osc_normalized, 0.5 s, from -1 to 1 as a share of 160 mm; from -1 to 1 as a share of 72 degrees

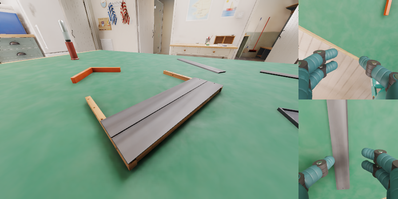R 522 -607 103, 3 -3 -100, 66 -75 5, 44, tips 0 -31 145, 12 30 146, -12 30 146. L 400 400 259, 0 0 -100, 3 -100 0, 34, tips 0 26 145, 12 -25 147, -12 -25 147. Base. Camera 181 -1 137, 84 -1 -54, -1 -100 0

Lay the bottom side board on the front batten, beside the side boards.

[-0.084, -0.028, -0.243, 0.000, -0.001, -0.014, 0.30, 0.000, 0.000, 0.000, 0.000, 0.000, 0.000, 0.000, 0.000, 0.000, 0.000, 0.000, 0.000, 0.000, 0.000, 0.000, 0.46, 0.000, 0.000, 0.000, 0.000, 0.000, 0.000, 0.000, 0.000, 0.000, 0.000, 0.000, 0.000]
